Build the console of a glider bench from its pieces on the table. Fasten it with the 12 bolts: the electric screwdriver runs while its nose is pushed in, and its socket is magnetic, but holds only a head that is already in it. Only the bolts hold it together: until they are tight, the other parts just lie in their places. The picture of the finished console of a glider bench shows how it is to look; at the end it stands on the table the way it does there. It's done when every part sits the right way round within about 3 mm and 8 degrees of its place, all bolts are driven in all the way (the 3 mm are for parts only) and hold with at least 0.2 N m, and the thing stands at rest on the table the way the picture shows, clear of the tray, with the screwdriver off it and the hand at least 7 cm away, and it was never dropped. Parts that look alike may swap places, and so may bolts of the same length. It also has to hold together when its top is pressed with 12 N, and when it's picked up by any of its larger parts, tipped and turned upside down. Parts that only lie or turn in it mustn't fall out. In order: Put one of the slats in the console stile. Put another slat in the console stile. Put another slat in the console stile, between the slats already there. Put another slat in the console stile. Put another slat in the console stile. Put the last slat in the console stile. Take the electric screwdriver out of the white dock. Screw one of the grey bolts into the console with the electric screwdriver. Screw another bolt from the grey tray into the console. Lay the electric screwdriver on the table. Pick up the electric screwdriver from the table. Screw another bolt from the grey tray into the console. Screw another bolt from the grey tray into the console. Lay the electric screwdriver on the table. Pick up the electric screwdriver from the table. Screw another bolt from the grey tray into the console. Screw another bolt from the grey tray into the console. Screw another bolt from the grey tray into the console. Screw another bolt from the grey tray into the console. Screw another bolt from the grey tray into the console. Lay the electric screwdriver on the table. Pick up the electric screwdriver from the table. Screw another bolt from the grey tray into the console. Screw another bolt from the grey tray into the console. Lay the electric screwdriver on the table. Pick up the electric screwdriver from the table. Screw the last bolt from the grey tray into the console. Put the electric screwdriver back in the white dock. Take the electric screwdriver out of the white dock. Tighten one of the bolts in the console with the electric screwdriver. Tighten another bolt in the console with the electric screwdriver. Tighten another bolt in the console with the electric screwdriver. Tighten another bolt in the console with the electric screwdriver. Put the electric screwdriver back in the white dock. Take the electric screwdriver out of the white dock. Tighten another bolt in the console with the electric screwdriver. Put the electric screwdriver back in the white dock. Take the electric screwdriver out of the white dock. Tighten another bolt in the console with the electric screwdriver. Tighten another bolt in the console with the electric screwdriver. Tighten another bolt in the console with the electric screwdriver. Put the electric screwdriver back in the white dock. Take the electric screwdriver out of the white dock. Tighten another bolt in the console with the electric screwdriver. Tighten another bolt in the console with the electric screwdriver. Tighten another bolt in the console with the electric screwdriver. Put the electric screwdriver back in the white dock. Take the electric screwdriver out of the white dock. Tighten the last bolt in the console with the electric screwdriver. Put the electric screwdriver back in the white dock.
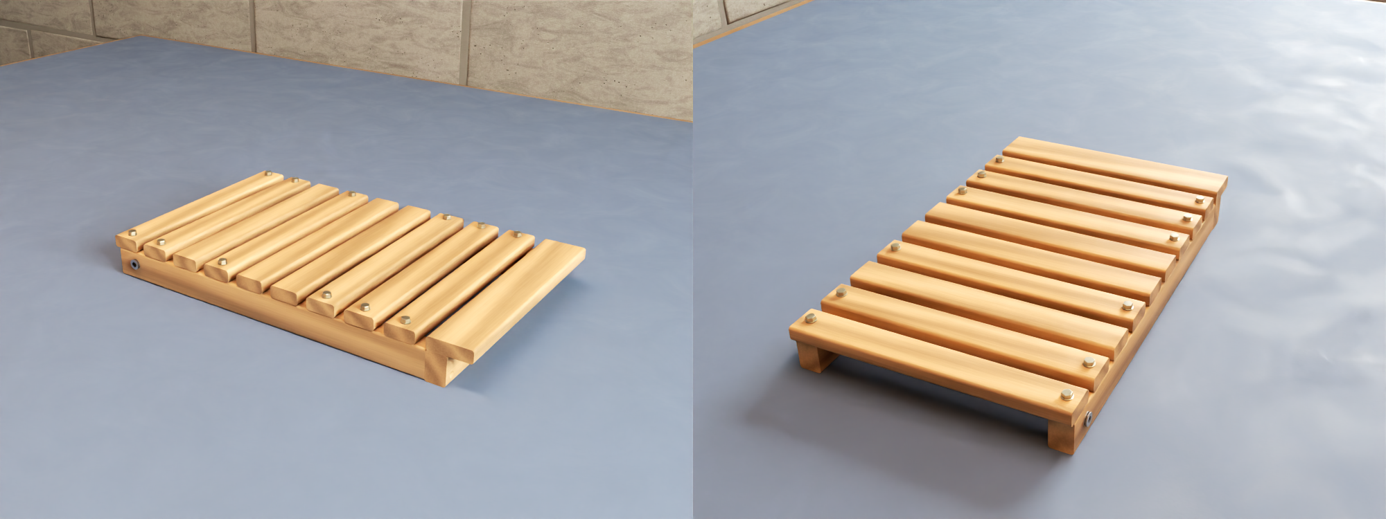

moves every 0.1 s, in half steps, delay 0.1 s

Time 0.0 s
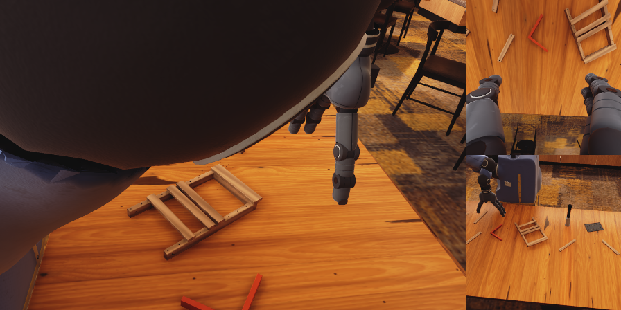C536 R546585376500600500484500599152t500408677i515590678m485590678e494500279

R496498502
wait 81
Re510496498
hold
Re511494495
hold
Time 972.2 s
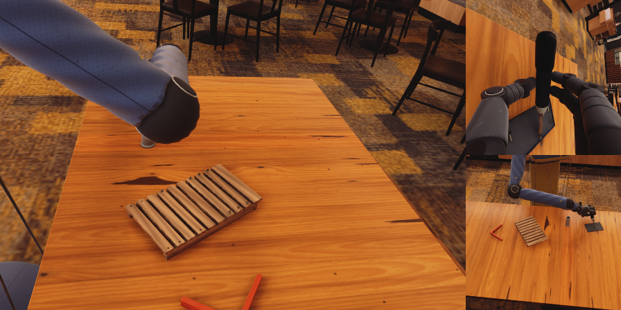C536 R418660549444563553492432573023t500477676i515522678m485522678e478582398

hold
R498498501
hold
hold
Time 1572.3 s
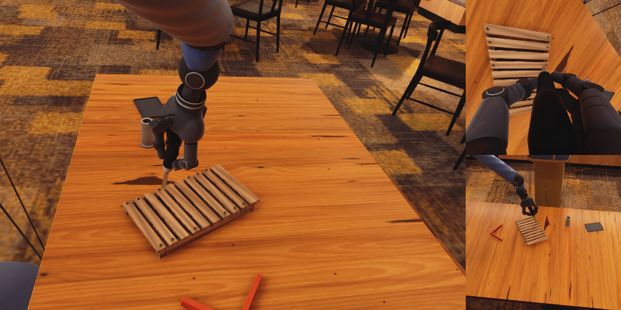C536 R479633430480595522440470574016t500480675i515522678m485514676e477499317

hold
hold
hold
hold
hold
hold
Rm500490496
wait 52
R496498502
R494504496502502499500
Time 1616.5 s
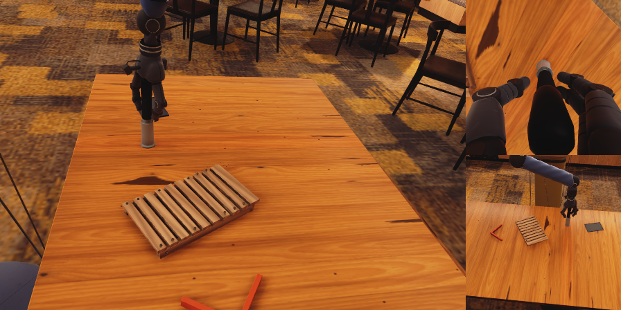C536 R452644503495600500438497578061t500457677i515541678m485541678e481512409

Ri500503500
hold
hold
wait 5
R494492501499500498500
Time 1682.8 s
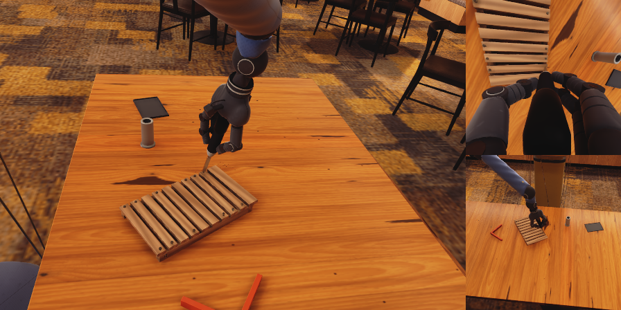C536 R505637454480596519440473575016t500481675i515523678m485517676e485504348

R498502501
R497500503m500490497
R494498507
R492496508
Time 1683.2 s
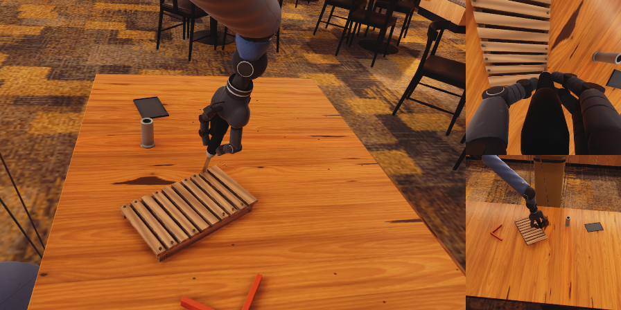C536 R505638454480596519440473575016t500481675i515523678m485517676e485505348

R492498508
R493498505m500490496
Rt500518492
R488496512491498493500
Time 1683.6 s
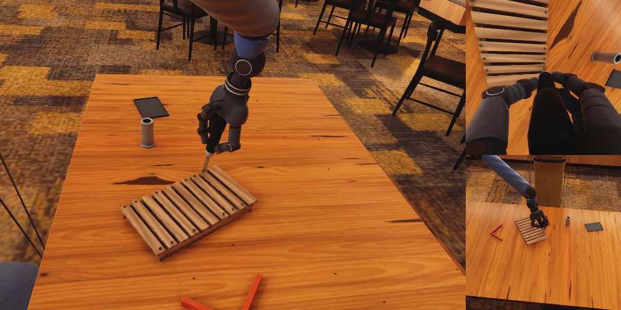C536 R504637455480596519440473575016t500481674i515523678m485517676e485505348

R476494525480498484500
R469492535474498479500e513472592
R469494535470498476500
R480496524479500481500i500481493
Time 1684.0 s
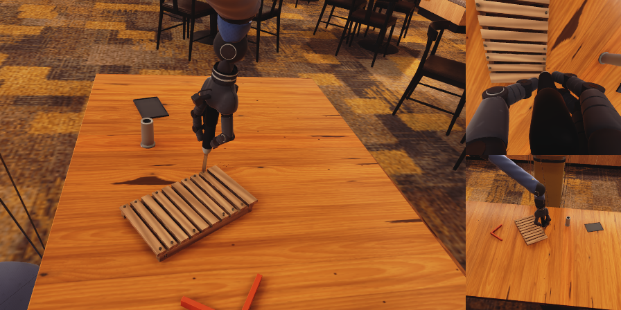C536 R499636461494600502437495577016t500482674i515523678m485517676e487499365

hold
R500498496497500499500
hold
R497500499
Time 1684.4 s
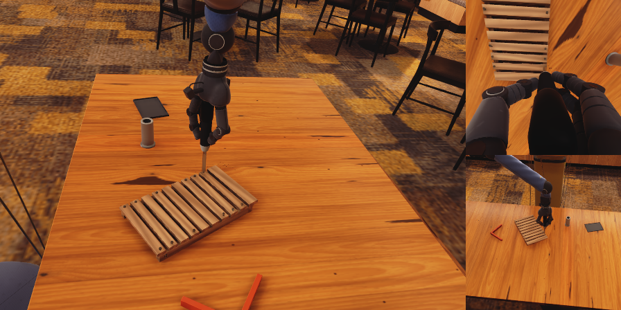C536 R499636461497600498437500577016t500482674i515524678m485517676e488498369

hold
hold
hold
hold
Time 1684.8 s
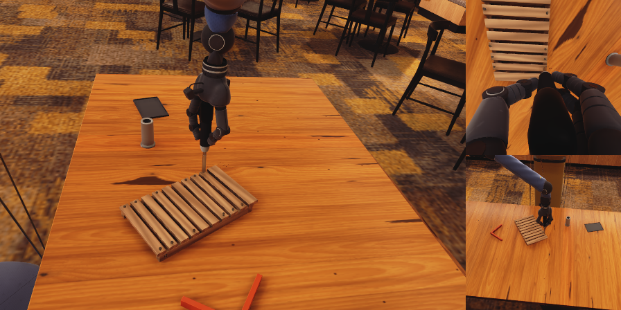C536 R498637461497600498437500577016t500482674i515523678m485517676e488498369

hold
hold
hold
hold
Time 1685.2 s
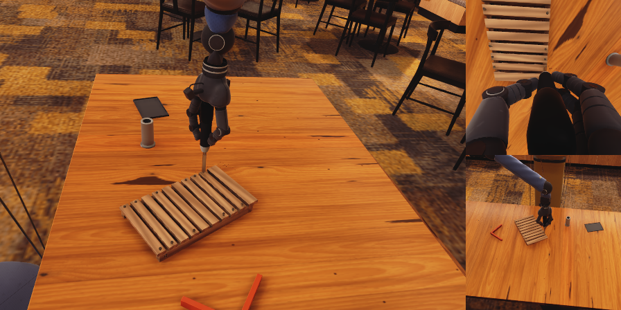C536 R498637461497600498437500577016t500482674i515523678m485517676e488498369

hold
hold
hold
hold
hold
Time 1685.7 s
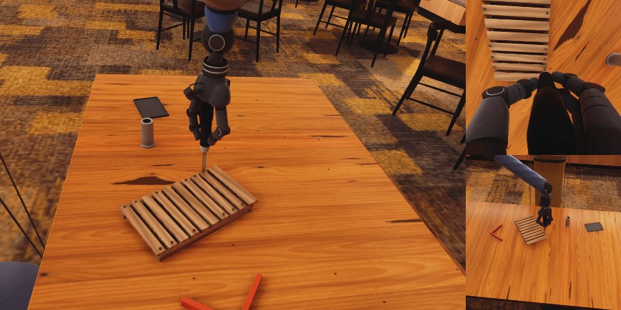C536 R498636461497600498437500577016t500482674i515523678m485517676e488498369

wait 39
Rm500491497
hold
hold
hold
hold
hold
hold
hold
hold
hold
hold
hold
hold
hold
hold
hold
hold
hold
hold
hold
hold
hold
hold
hold
hold
hold
hold
hold
hold
hold
Ri500480493
hold
hold
hold
hold
hold
hold
hold
hold
hold
hold
hold
hold
hold
hold
hold
hold
hold
hold
R498500501
R498506501
R498510501
R498514501
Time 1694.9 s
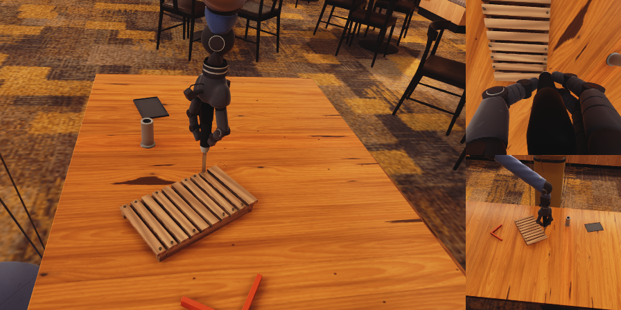C536 R499637461497600498437500577016t500482674i515523678m485517676e488499369

R498516501
R496518502
R496520500t500517493i500482494m500488496
R496522500
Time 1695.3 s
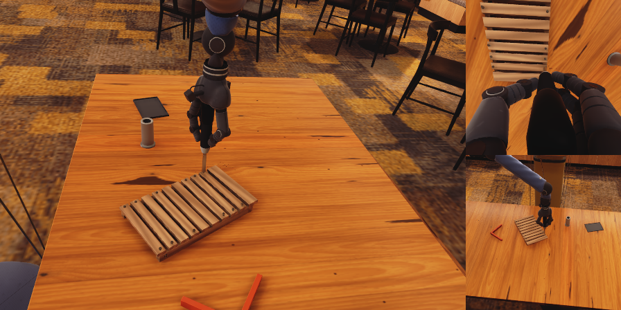C536 R499638461497600498437500577016t500482674i515523678m485516676e487500370

R496522500m500489496
R496524500
hold
R495524498
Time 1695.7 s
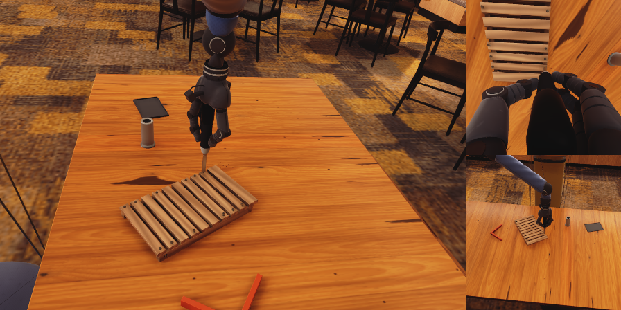C536 R499638461497600498436500577016t500482674i515523677m485516676e487500370

hold
R495524498
hold
hold
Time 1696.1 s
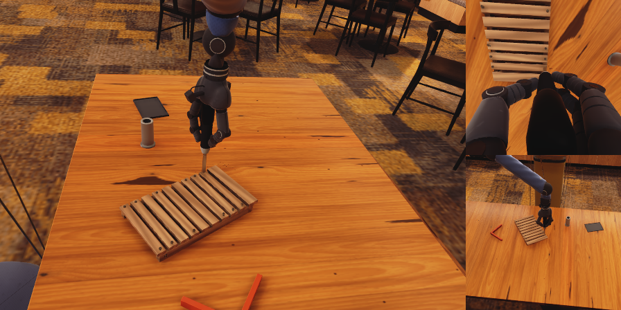C536 R499638461497600498436500577016t500482674i515523677m485516676e487500370

R495524498
hold
R495524498
hold
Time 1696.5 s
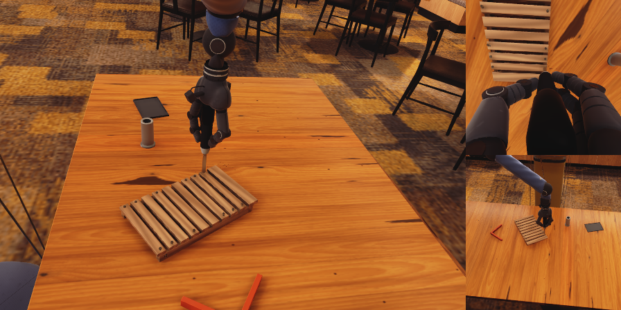C536 R499639461497600498436500577016t500482674i515523677m485516676e487500370

R495526498
hold
hold
hold
